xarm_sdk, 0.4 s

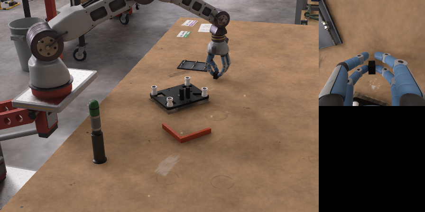R 866 468 35, 1 0 -100, 97 -23 1, 12, tips 18 -14 147, 18 14 146, -18 14 147, -18 -15 147. Base. Camera 1272 -1524 928, -29 84 -46, 95 31 -4
arm.set_servo_cartesian([865.9, 467.8, 35.0, 179.5, -0.4, 77.0])
arm.set_gripper_position(79)
arm.move_thumb(18.5, -13.9, 146.8)
arm.move_index(18.4, 13.9, 146.4)
arm.move_middle(-18.4, 14.3, 146.7)
arm.move_ring(-18.4, -15.0, 147.1)
base.move(0.0, 0.0, 0.0)

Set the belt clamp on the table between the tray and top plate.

arm.set_servo_cartesian([866.0, 467.8, 31.0, 179.0, -0.5, 77.0])
arm.set_gripper_position(81)
arm.move_thumb(18.4, -14.4, 146.9)
arm.move_index(18.4, 14.4, 146.6)
arm.move_middle(-18.4, 4.9, 143.1)
arm.move_ring(-18.4, -4.8, 143.8)
